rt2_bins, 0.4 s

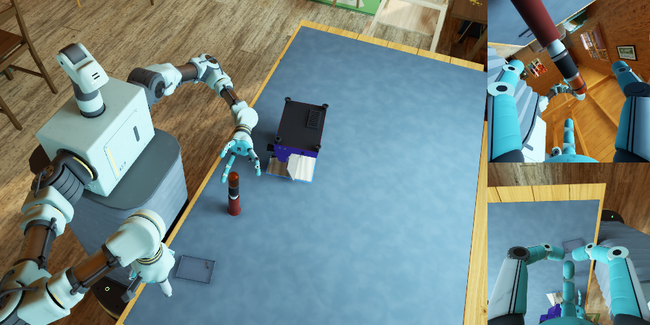R 393 -307 1075, 0 0 -100, -85 52 0, 14, tips 0 -15 132, 13 7 133, -13 7 132. L 372 174 926, 25 -97 0, 97 25 -1, 142, tips 0 79 147, 71 -41 146, -71 -41 147. Base. Camera 725 -583 2034, -24 57 -79, 92 40 1

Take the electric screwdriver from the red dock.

0 128 128 128 128 128 128 230 128 128 128 128 128 128 128 128 128 128 127 127 127 127 128 0 128 129 128 128 128 128 128 128 128 128 128 128
